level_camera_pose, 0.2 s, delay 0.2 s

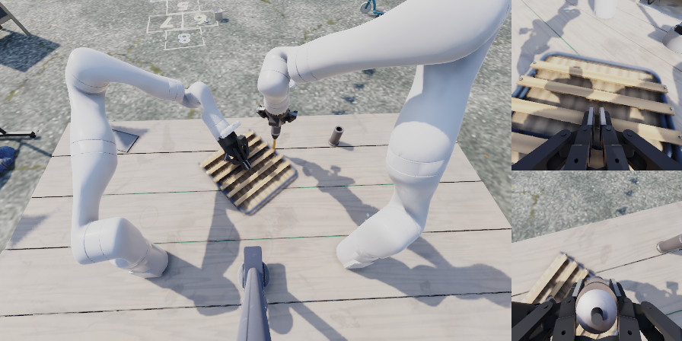R 77 606 589, 10 90 42, 97 0 -22, 38. L -42 760 498, 55 67 -50, -62 -8 -78, 7. Camera 811, 0 85 52, 100 0 0
R519652397510590542597500478038 L490690374555567450438492422007

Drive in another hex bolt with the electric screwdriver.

R519653397510590542597500478028 L490690374555567450438492422008
